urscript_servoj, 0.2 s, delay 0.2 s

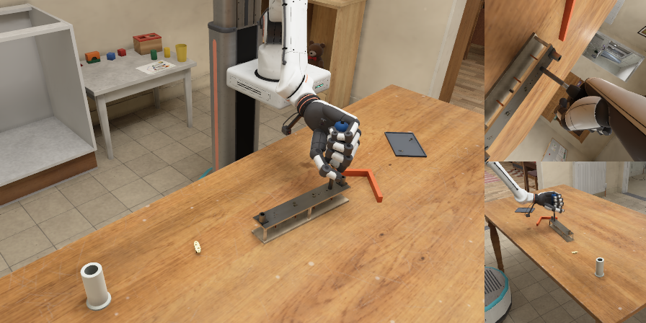R joints 42 30 114 -22 -48 -59, 658 -461 158, 53 -82 -20, 80 56 -20, 0, tips 49 91 145, 29 58 90, 8 55 93, -14 50 87, -30 48 83. Torso joints 448. Base. Camera 1114 -1167 717, -61 57 -55, 68 73 1
servoj([0.7362, 0.5175, 1.9842, -0.3801, -0.8464, -1.0351])
rq_move(255)
set_thumb([0.049, 0.091, 0.145])
set_index([0.029, 0.058, 0.090])
set_middle([0.008, 0.055, 0.093])
set_ring([-0.014, 0.050, 0.087])
set_little([-0.030, 0.048, 0.083])
set_torso([0.448])
set_base([0.000, 0.000, 0.0000])

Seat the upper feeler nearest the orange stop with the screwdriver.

servoj([0.7395, 0.5073, 2.0034, -0.3762, -0.8552, -1.0380])
set_thumb([0.049, 0.092, 0.146])
set_index([0.029, 0.067, 0.084])
set_middle([0.008, 0.064, 0.084])
set_ring([-0.015, 0.058, 0.077])
set_little([-0.031, 0.055, 0.071])
